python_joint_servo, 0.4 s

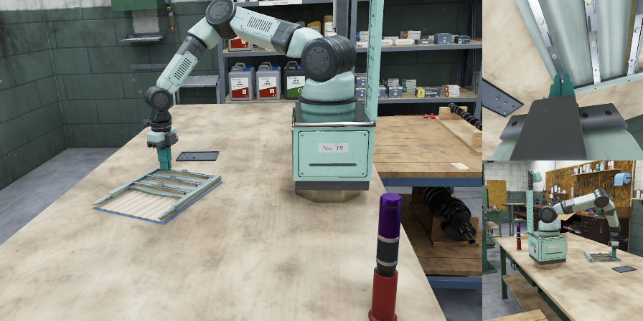R joints 32 68 37 91 -57 42 -121, 519 -99 801, 0 0 -100, 46 89 0, 5. Camera 81 1213 1284, 13 -93 -33, -99 -12 -5
arm.servo_j([0.566, 1.181, 0.652, 1.589, -0.989, 0.736, -2.104])
arm.gripper.move(0.005)

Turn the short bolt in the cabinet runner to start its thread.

arm.servo_j([0.562, 1.184, 0.647, 1.587, -0.987, 0.732, -2.087])
arm.gripper.move(0.006)
